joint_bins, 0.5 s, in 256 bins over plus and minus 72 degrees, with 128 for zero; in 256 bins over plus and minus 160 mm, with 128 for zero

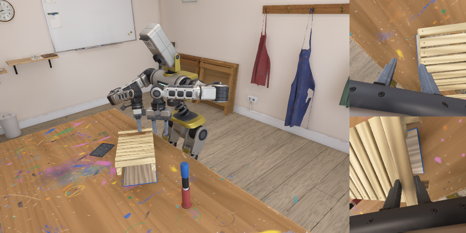R joints 71 8 -72 110 -114 96 -55, 357 79 195, 16 26 -95, -50 -81 -30, 27. L joints 130 70 -117 112 -74 95 -102, 380 330 283, 1 0 -100, 62 -79 0, 46. Torso joints 395. Base. Camera 992 1244 868, -55 -72 -42, -77 63 -6

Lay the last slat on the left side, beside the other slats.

126 128 126 128 125 125 128 1 128 128 128 128 128 128 128 106 128 128 128 128
